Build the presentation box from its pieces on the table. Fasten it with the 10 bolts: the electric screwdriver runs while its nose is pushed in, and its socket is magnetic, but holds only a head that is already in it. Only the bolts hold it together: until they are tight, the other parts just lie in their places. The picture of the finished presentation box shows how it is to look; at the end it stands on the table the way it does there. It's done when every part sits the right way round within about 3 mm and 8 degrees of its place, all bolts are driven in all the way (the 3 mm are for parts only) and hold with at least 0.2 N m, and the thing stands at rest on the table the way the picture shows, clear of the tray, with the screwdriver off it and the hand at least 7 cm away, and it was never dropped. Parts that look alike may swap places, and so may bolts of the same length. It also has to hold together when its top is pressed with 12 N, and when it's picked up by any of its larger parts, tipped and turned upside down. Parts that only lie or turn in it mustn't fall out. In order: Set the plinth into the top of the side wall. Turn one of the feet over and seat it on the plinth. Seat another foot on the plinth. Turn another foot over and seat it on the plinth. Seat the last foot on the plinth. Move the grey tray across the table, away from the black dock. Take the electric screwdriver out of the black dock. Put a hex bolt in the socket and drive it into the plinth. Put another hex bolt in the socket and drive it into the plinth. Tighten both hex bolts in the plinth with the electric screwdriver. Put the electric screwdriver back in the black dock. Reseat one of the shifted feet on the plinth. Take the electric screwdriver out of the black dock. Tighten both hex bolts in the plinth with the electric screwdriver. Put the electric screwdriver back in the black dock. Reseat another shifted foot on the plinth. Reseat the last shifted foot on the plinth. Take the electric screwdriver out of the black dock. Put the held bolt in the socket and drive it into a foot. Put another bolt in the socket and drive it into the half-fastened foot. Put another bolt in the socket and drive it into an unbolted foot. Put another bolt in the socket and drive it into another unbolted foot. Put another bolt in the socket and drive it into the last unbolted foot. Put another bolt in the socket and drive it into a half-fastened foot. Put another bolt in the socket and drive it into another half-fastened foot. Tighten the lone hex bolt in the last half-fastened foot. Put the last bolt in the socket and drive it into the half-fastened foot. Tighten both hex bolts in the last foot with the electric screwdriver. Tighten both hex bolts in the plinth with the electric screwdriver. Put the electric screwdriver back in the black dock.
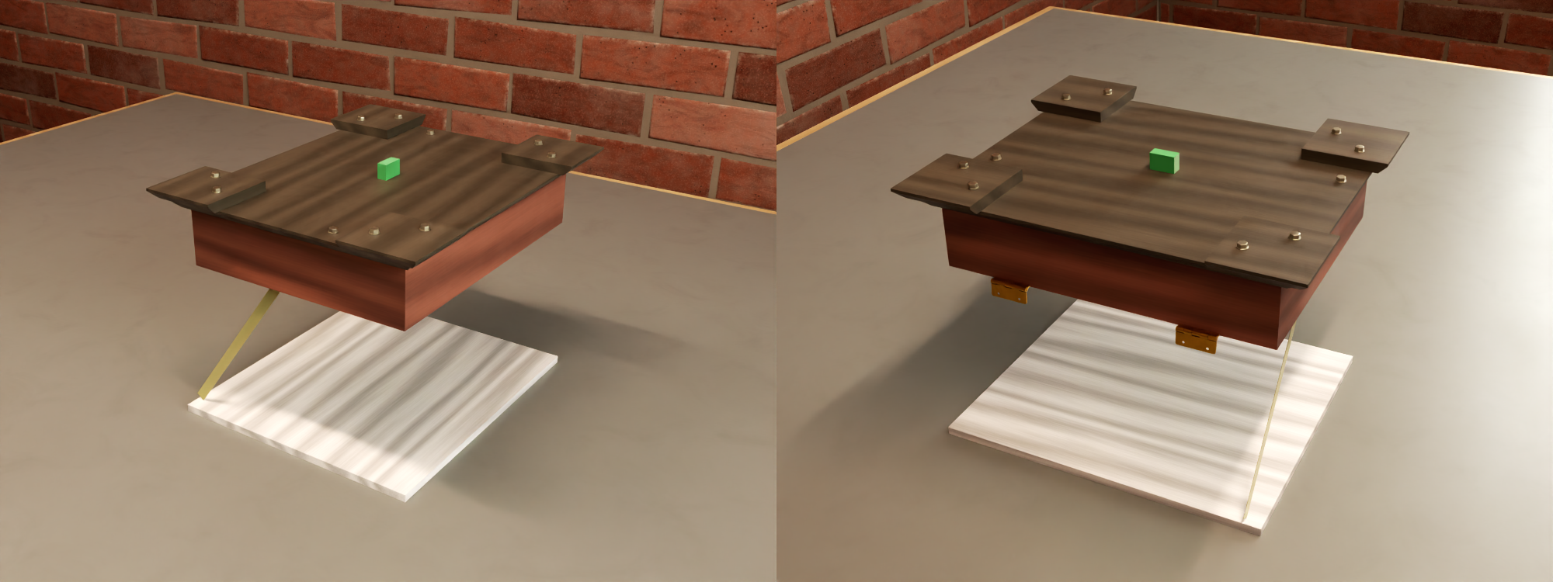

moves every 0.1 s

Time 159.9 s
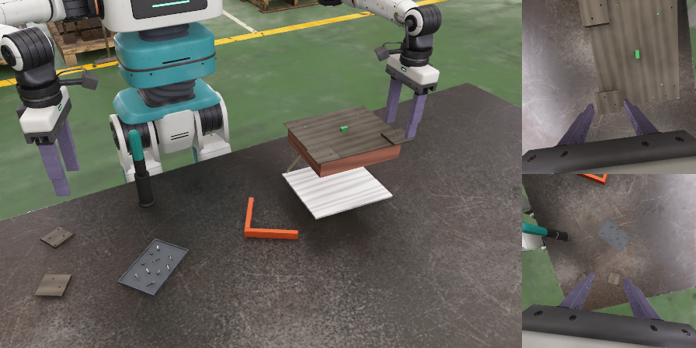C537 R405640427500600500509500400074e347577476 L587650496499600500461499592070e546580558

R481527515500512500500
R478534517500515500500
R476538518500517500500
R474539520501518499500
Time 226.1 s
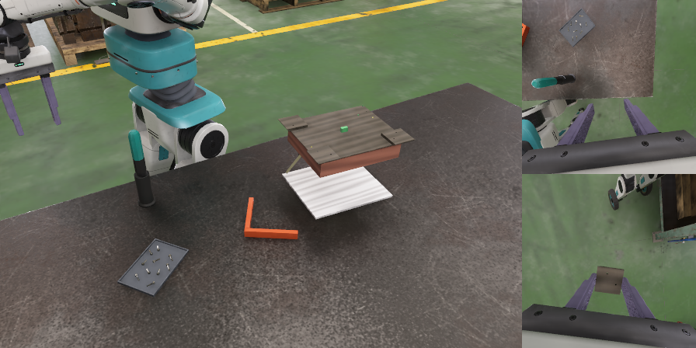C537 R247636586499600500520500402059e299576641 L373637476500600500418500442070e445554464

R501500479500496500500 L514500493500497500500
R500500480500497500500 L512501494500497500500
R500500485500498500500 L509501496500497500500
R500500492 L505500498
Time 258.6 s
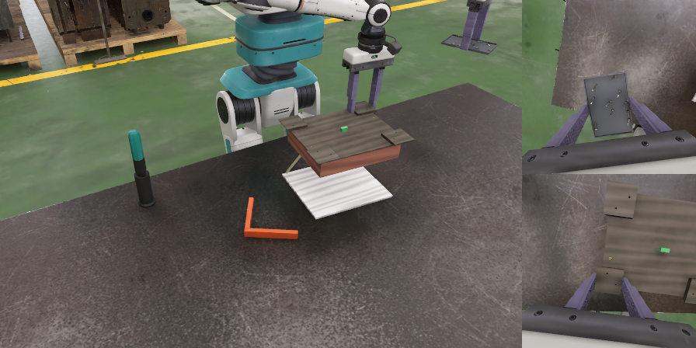C537 R570657534500600500407500463059e497574526 L666636604500600500437500422096e643585674

R500500501
R499500502500500500500
R499500501
R498501501
R498501500
R498501499
hold
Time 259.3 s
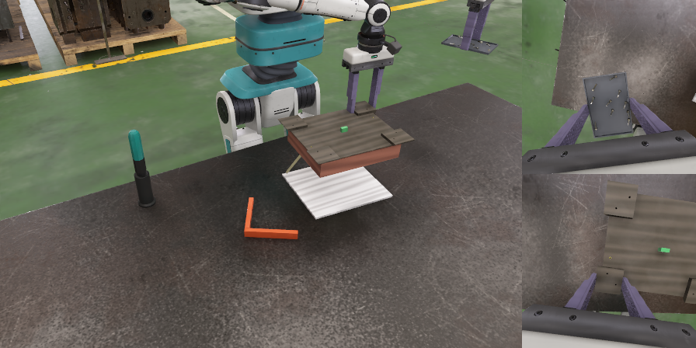C537 R570657534500600500407500462059e497574526 L667636604500600500437500422096e643585674

R499501499
hold
R499500500
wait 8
R500500500500500500515
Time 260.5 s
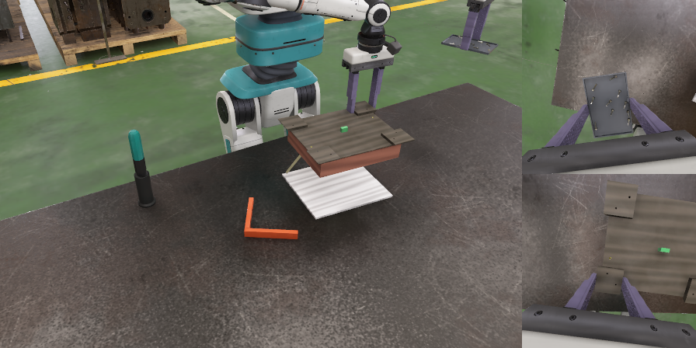C537 R570657534500600500407500462059e497574526 L666636604500600500437500422096e643585674

R500500500500500500512
hold
hold
hold
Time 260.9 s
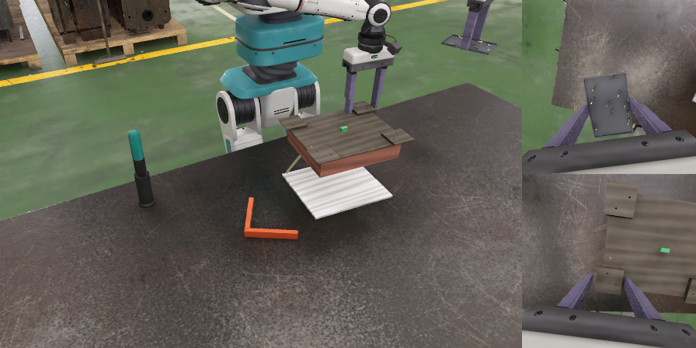C537 R570657534500600500407500462072e497574526 L666636604500600500437500422096e643585674

R500496500
R499490499
R499485499
R500483501
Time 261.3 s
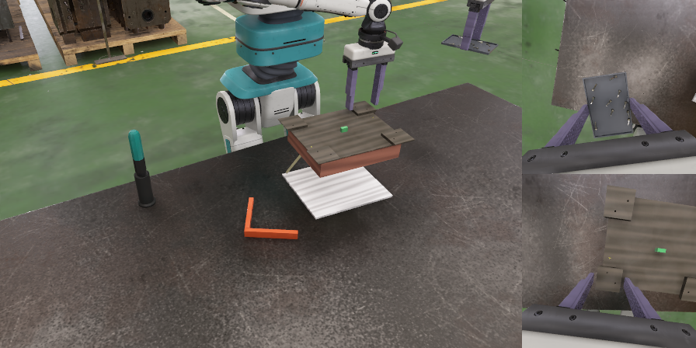C537 R570653533500600500407500462071e496572526 L666636604500600500437500422096e643585674

R500488501
R499495501
hold
hold
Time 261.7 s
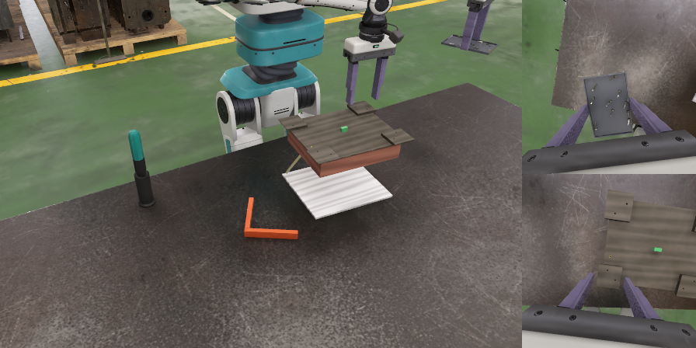C537 R570650534500600500407500462071e496571526 L666636604500600500437500422096e643585674

hold
hold
hold
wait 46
R500499500
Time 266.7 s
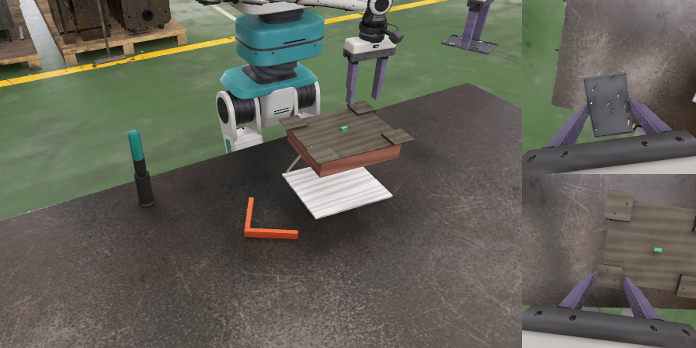C537 R570650534500600500407500462071e496571526 L666636604500600500437500422096e643585674

R500495500
R499491500
R498486500
R498482500
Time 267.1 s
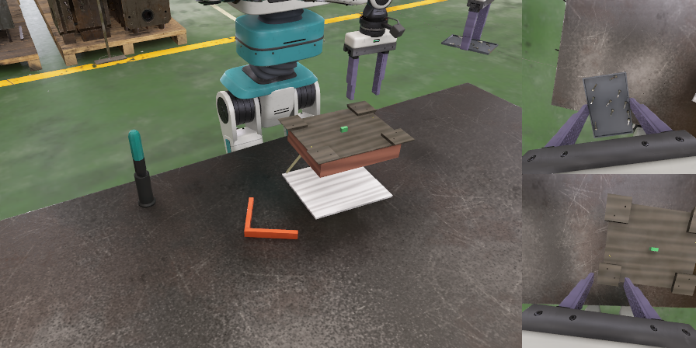C537 R570645534500600500407500462071e496569526 L666636604500600500437500422096e643585674

R499481500
R499483500
R500487500
R500490500
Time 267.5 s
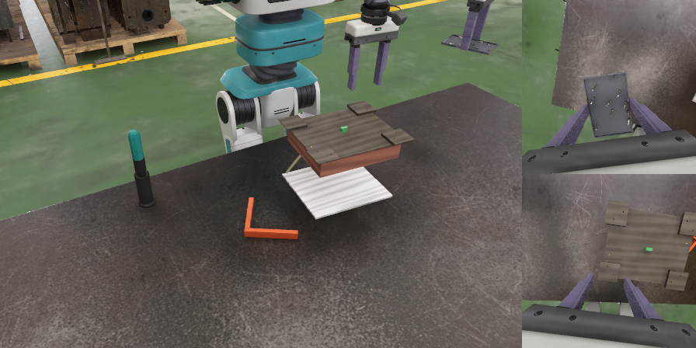C537 R570638534500600500407500462071e495566527 L666636604500600500437500422096e643585674

hold
hold
hold
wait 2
B500500498
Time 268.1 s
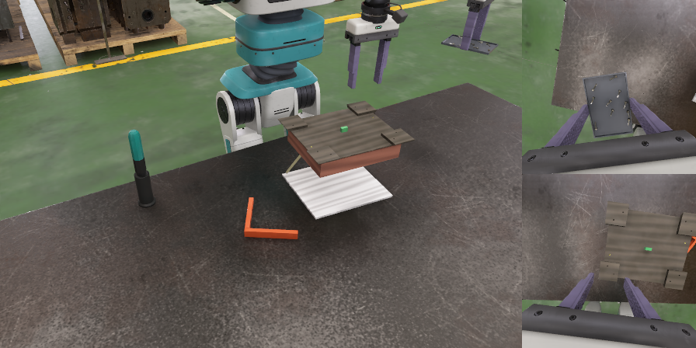C537 R570638534500600500407500462071e495565527 L666636604500600500437500422096e643585674

R496499498500501500500 L498497495500501500500 B500500487
R488499493500503500500 L496497483500503500500 B500500469
R479500488500505499500 L492496469500506500500 B500500453
R476501488500506499500 L488496464500507499500 B500500443
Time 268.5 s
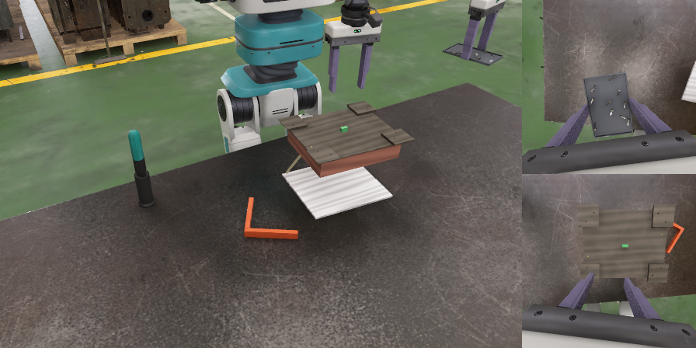C537 R553638525501600500402500478071e481565527 L660636579499600500425499434096e647583657

R480500492500505500500 L489496472500505499500 B500500442
R489499498500503500500 L494496488 B500500449
R502499502500500500500 L502497505499499500500 B500500462
R514499504500496501500 L510497519499496500500 B500500480
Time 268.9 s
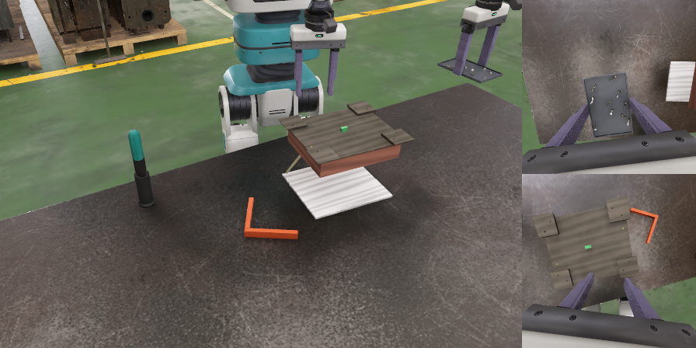C537 R534638520501600500400501494071e460565533 L648636555500600500415500447096e649582629

R523499507500494501500 L516497530500494500500
R524499508500494501500 L517497532500494500500
R517500506500496500500 L511497524500496500500
R508500502500498499500 L504496511500498500500
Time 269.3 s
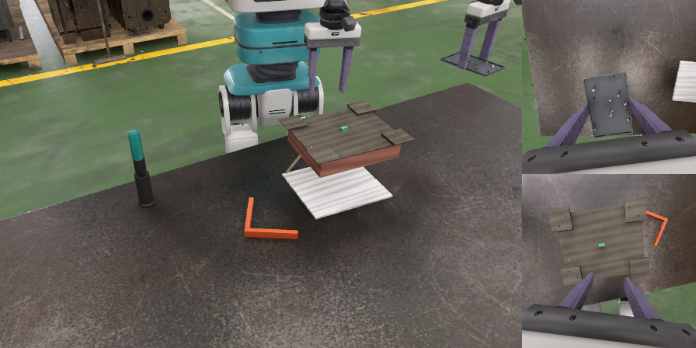C537 R543638522500600500401500487071e469565534 L655636567500600500420500441096e649585639

L500496502
L499497500
R500500501 L500497501
hold
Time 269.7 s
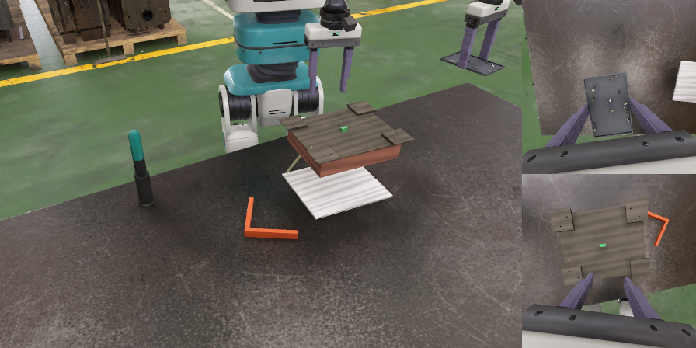C537 R543638522500600500401500487071e469565534 L655636567500600500420500440096e649585640

hold
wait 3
R498499500500500500490
R493499498
R485499496
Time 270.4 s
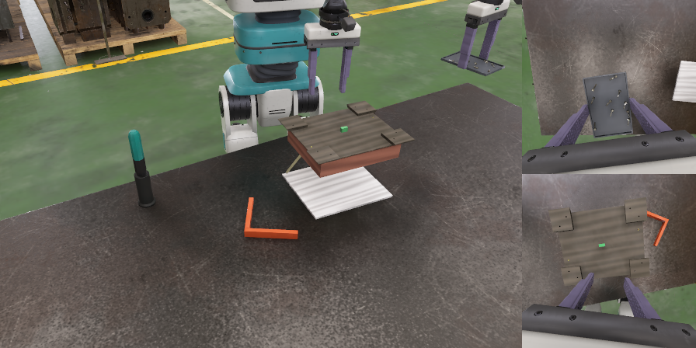C537 R542637522500600500401500487069e468565534 L655636567500600500420500440096e649585640

R474501493
R464501491
R455501489
R449501487
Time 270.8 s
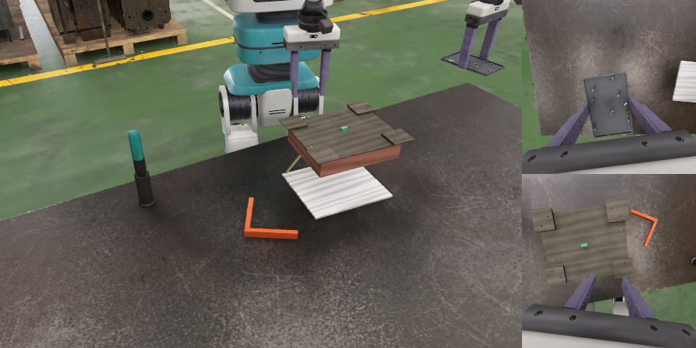C537 R527638518501600500401501487061e454565533 L655636567500600500420500440096e649585640

R448502486
R450502485
R452501485
R452501486
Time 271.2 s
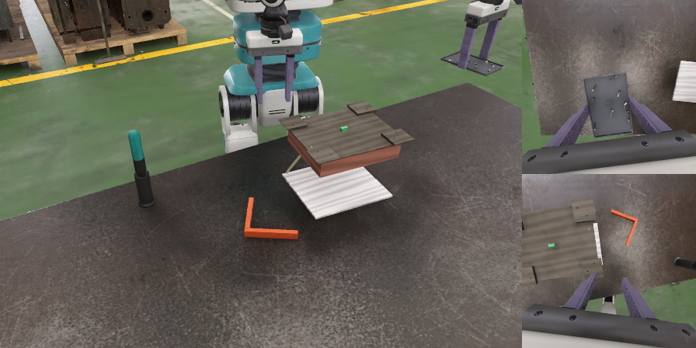C537 R505639511501600500401501487061e434567535 L655636567500600500420500440096e649585640

R451501487e464502512
R451500487
R451499486
R450500485
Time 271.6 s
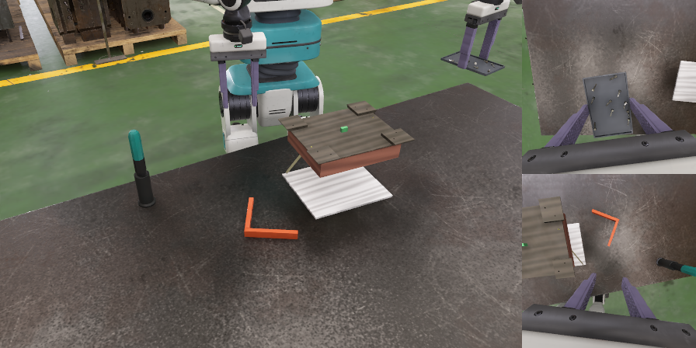C537 R484639505501600500401501487061e418569541 L655636567500600500420500440096e649585640

R449501485
R449502486
R450502487
R451502487
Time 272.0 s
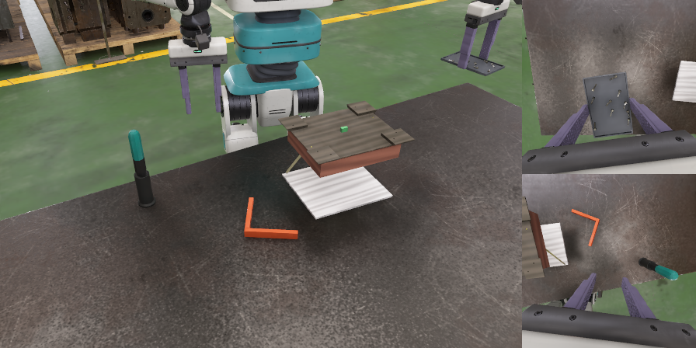C537 R462639499501600500401501487061e405573549 L655636567500600500420500440096e649585640

R450502487e482504516
R449502486
R449501486
R450501486
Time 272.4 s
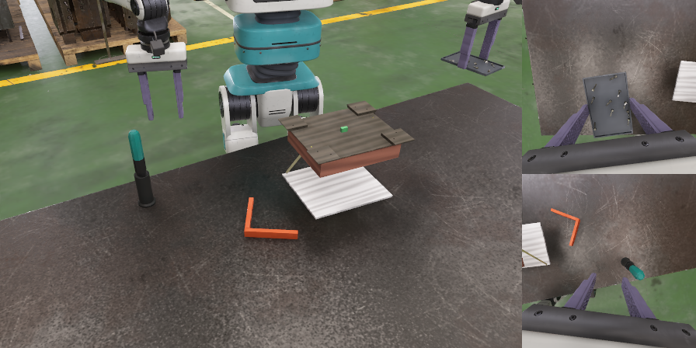C537 R439640493501600500401501487061e398576555 L655636567500600500420500440096e649585640

R454501487
R463501490
R476500494499500501500
R486498497
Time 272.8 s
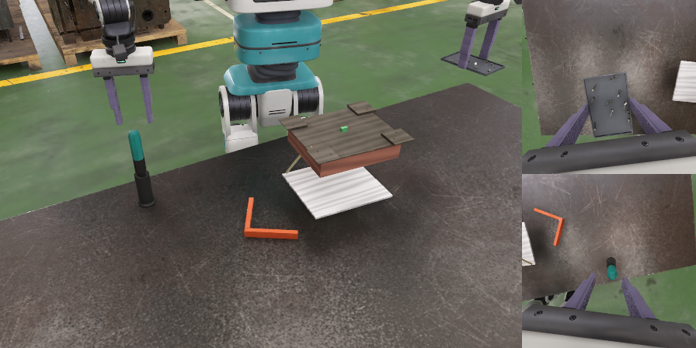C537 R423641488501600500401501487061e395578558 L655636567500600500420500440096e649585640

hold
hold
hold
hold
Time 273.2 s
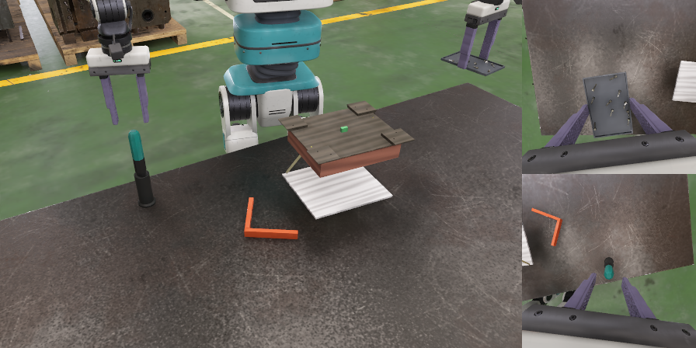C537 R422640488500600500401500487061e395578558 L655636567500600500420500440096e649585640

hold
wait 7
R499501500
R499503500
R500506500
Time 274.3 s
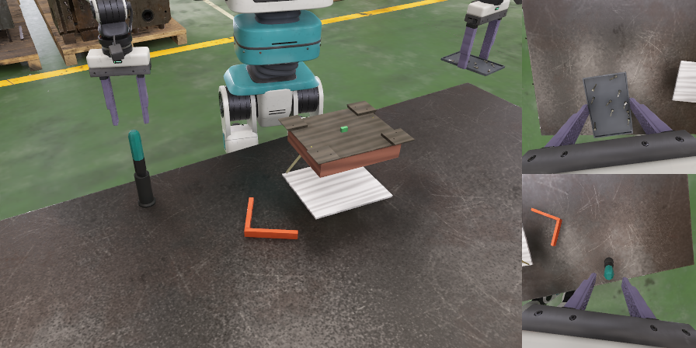C537 R422641488500600500401500487061e395578558 L655636567500600500420500440096e649585640

R499513500
R499520500e499502500
R500525500500502500500
R501528499500503500500
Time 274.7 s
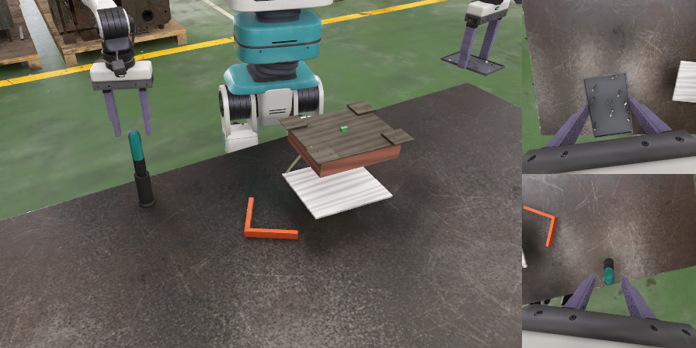C537 R422650488500600500401500489061e395579558 L655636567500600500420500440096e649585640

R501531500500505500500
R501532500499508499500
R500532500499509499500
R498531499500509500500
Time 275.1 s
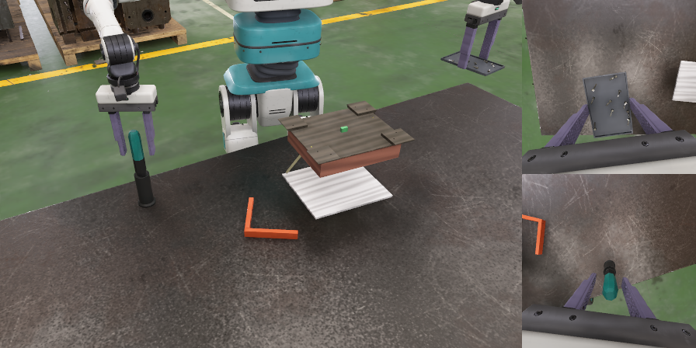C537 R422664488500600500400500500061e395583557 L655636567500600500420500440096e649585640

R499525499500507500500
R500518501500505500500
R499511501
R499505501
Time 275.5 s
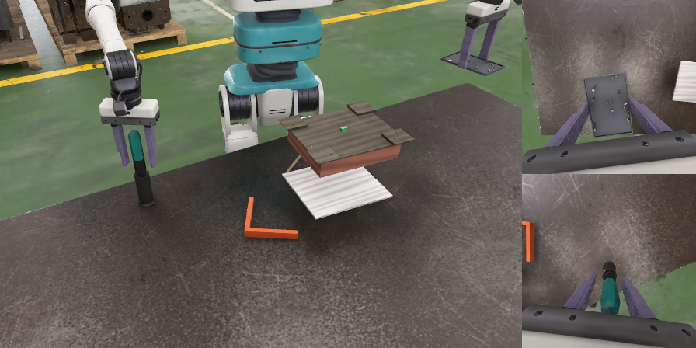C537 R422672488500600500400500507061e396586555 L655636567500600500420500440096e649585640

hold
hold
R499500500500500500460
R499500500500500500460
R500500500500500500460
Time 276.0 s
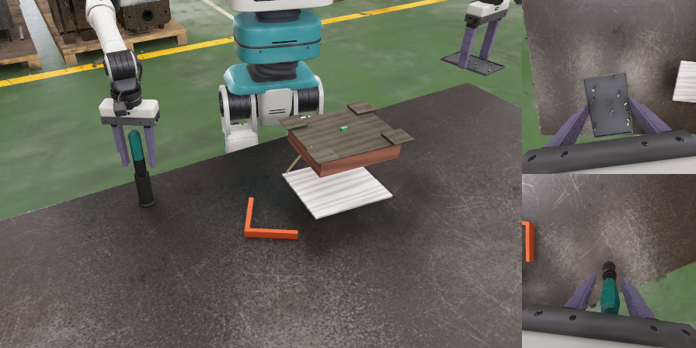C537 R422672488500600500400500506048e396586556 L655636567500600500420500440096e649585640

R500500500500500500460
R500500500500500500463
hold
hold
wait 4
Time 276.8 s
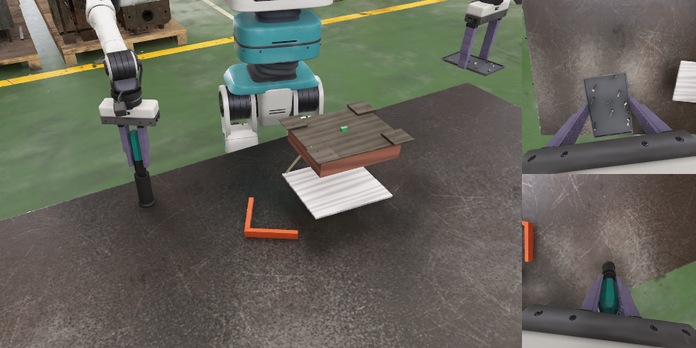C537 R422672488499600500400499507027e396586555 L655636567500600500420500440096e649585640

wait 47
R500497500
R500492500
R500481501
R500468502
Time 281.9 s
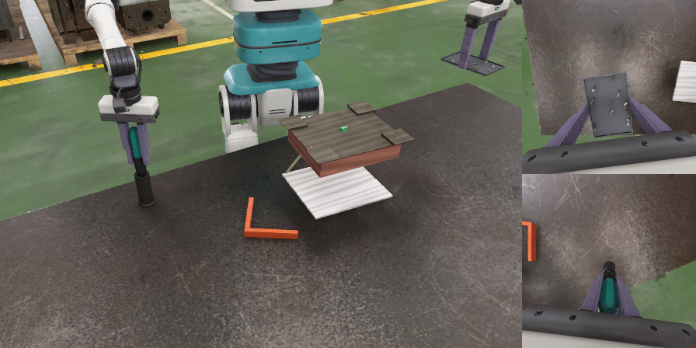C537 R422668488500600500400500506027e396585556 L655636566500600500420500440096e649585640

R499458502e497486506
R498452501
R497452500
R498457499
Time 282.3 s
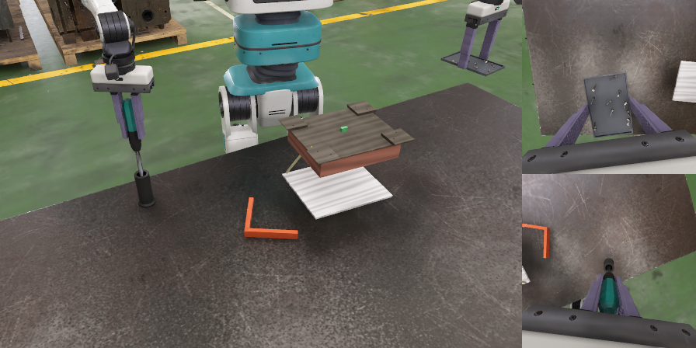C537 R422648488500600500400500507027e395580558 L655636566500600500420500440096e649586640

R499467499500500500500
R500478500
R500482500
R499480500
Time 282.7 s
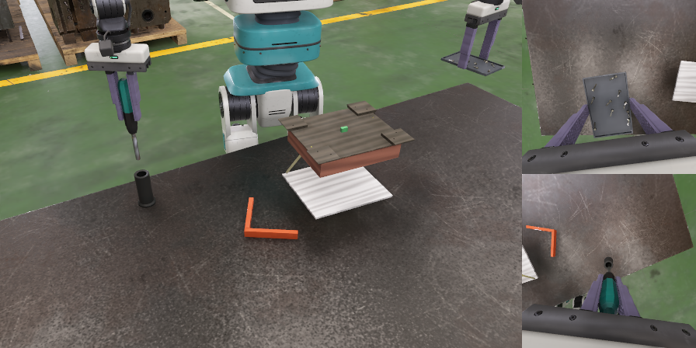C537 R422637488500600500400500507027e396577558 L655636566500600500420500440096e649586640

R500472499
R501463499
R501458500e507483497
R500459501
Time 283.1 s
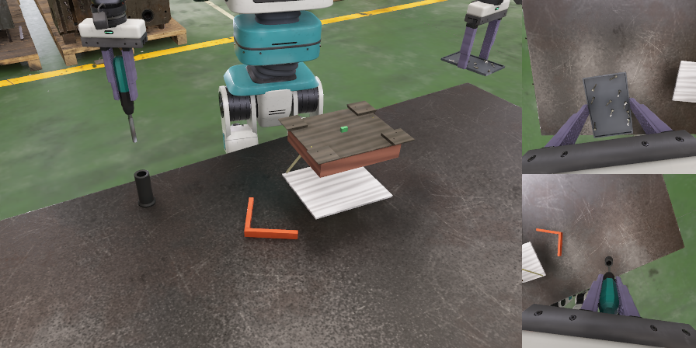C537 R422622488500600500400500507027e398571557 L655636566500600500420500440096e649585640

R500467501
R499479501
R499488501
hold
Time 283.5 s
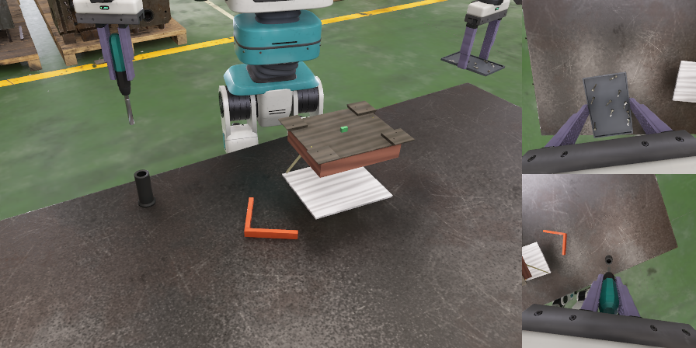C537 R422612488500600500400500507027e400567556 L655636567500600500420500440096e649585640

hold
hold
hold
hold
R500499500 L500497502 B500500504
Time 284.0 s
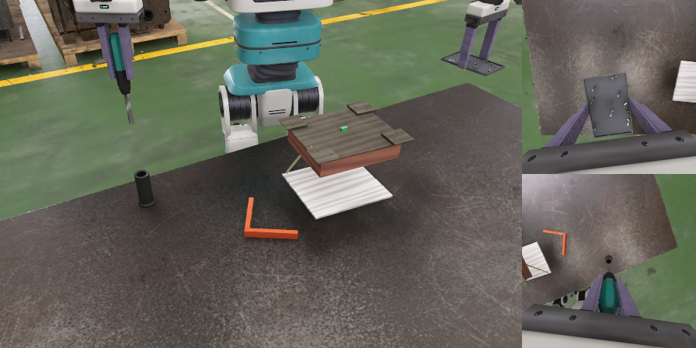C537 R422612488500600500400500506027e400567556 L655636567500600500420500440096e649585640

R505499497500499500500 L502497506500499500500 B500500514
R515499492500497500500 L506497515500497500500 B500500528
R525499488500495500500 L510497525500495500500 B500500542
R530498486500495500500 L511498531500494500500 B500500554
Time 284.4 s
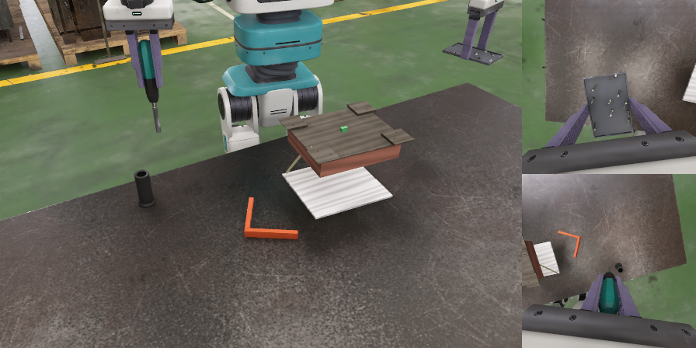C537 R445612476500600501400500491027e411566544 L663636589500600500430500429096e647587656

R530498488499495500500 L509498530500495501500 B500500562
R525499492499495500500 L505497525500496501500 B500500568
R518499495499496500500 L502496519500496500500 B500500571
R512499498 L500496512 B500500570
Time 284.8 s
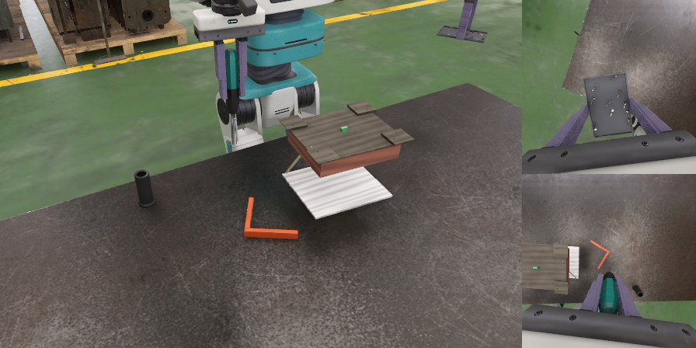C537 R490612464500600500407500464027e441565522 L669636633500600499452499412096e635590692

R504499500 B500500566
R495499500 L499497496 B500500559
R486499500500502500500 L499497488500502500500 B500500550
R478499500500504500500 L500496481501504500500 B500500538
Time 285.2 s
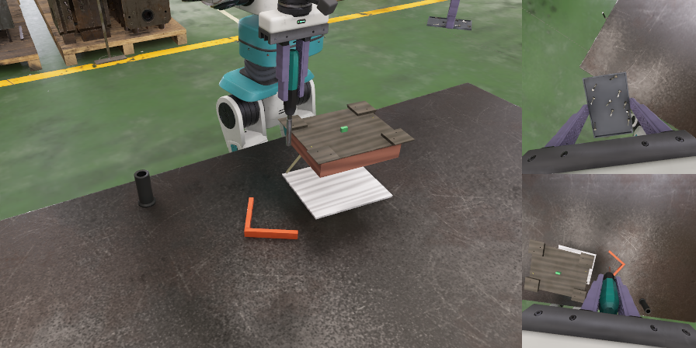C537 R517611463500600500413499451027e462565511 L667636658500600500466499406096e623590713

R472500499500505499500 L502496475501505500500 B500500524
R466500498500505499500 L504497469500505500500
R465499499501505500500 L503497468500505499500
R472499500501505500500 L502496474500505499500
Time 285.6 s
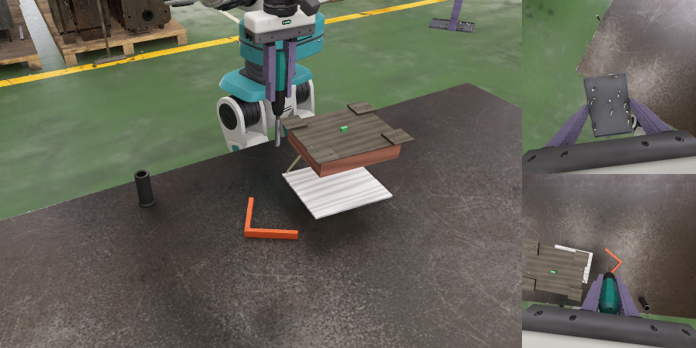C537 R507612463500600500411500455027e456567511 L668636649500600500461500408096e626586710

R484499501 L501496485
R493498501
R498499501 L500497500
hold
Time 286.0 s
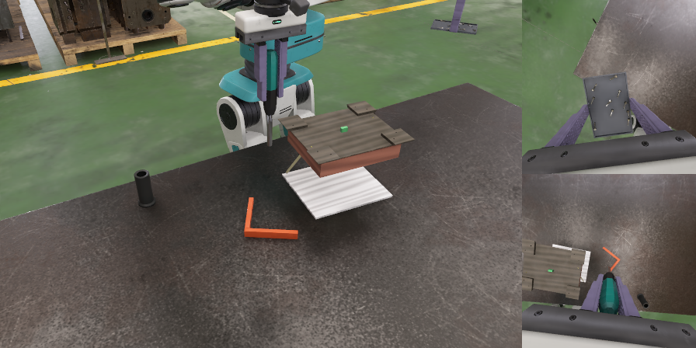C537 R505612463500600500410500456027e452568511 L669636646500600500460500408096e628586707

hold
R499499500
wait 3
L499497500
L498499498
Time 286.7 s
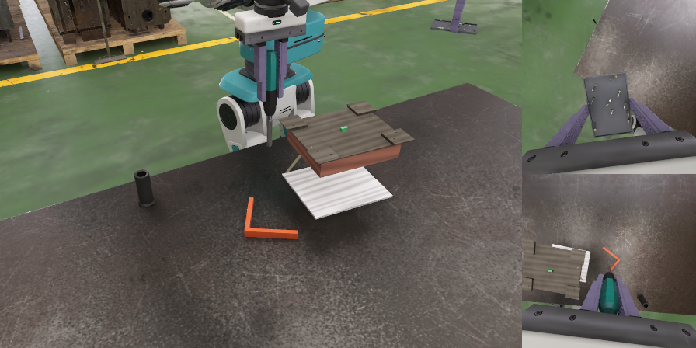C537 R505612463500600500410500456027e452568511 L668636646500600500460500408096e628586707

L496502496
L494508492
L492513489
L490518485
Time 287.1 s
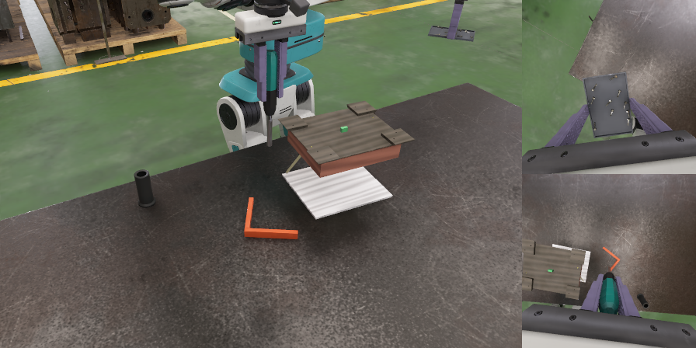C537 R505612463500600500410500456027e452568511 L666642642500600500460500408096e628586707

L488522482
L486525480
L484526479
L484526479
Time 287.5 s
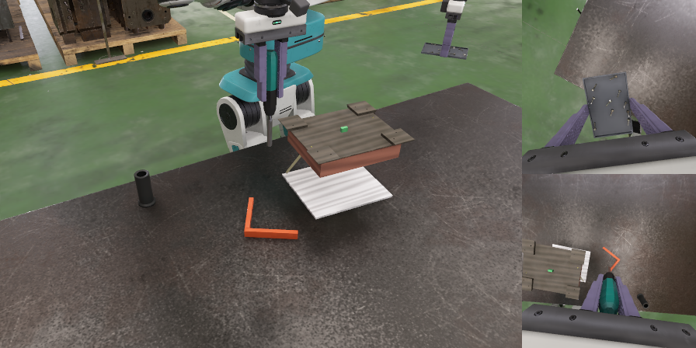C537 R505612463500600500410500456027e452568511 L660655633500600500460500408096e630587703

L484525480
L484524480
L485523480
L484523480
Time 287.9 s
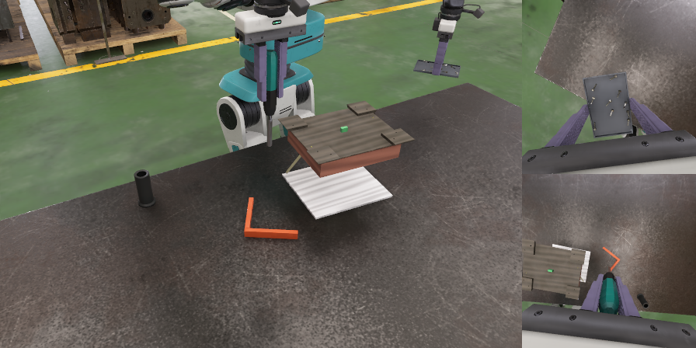C537 R505612463500600500410500456027e452568511 L653667624500600500460500408096e634589697

L483524480e508502482
L484524480
L485525481
L486525481
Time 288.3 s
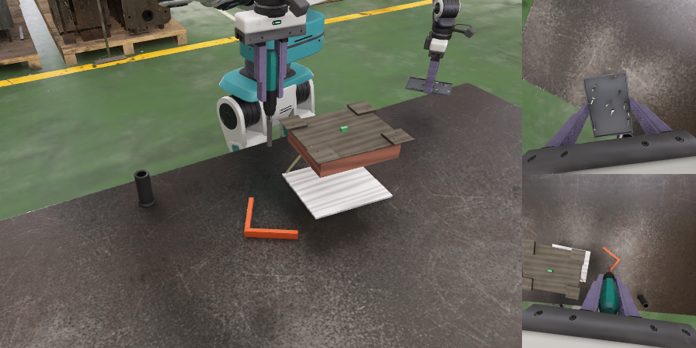C537 R505612463500600500410500456027e452568511 L646680615500600500460500408096e637591688

L486524481
L485524481
L486526483e504509476
L489524486
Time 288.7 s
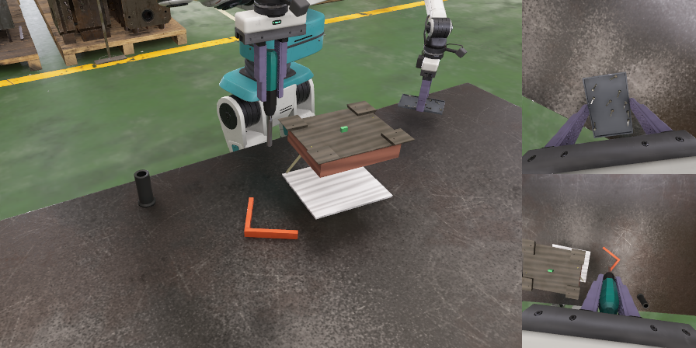C537 R505612463500600500410500456027e452567511 L640693607500600500460500408096e639596677

L492521489
L495517494
L497512497
L499506499
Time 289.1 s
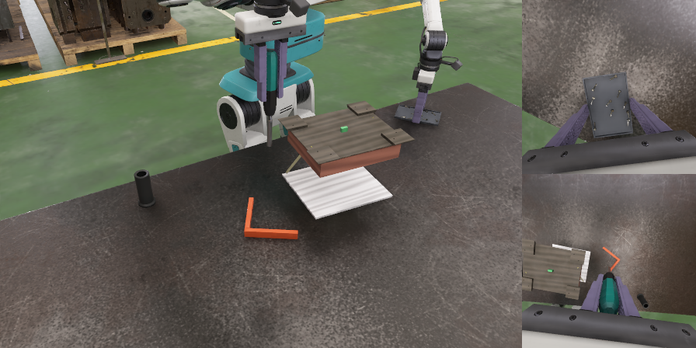C537 R505612463500600500410500456027e452567511 L638701604500600500460500408096e640600672

L499502500
L500499500
L500498500
L500498500
